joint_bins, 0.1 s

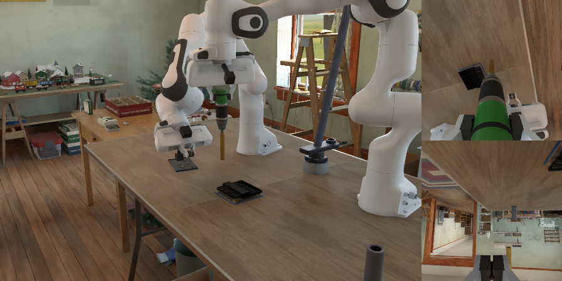R joints -26 31 54 126 78 28 -136, 566 -35 176, 9 85 -52, -99 10 0, 3. L joints -40 -9 63 113 8 72 -88, 540 124 396, 0 1 -100, 95 -31 -1, 35. Camera 1202 1146 635, -50 -82 -30, -85 52 -2

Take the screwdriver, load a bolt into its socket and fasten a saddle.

128 128 128 128 128 128 128 1 135 149 136 117 108 131 151 0
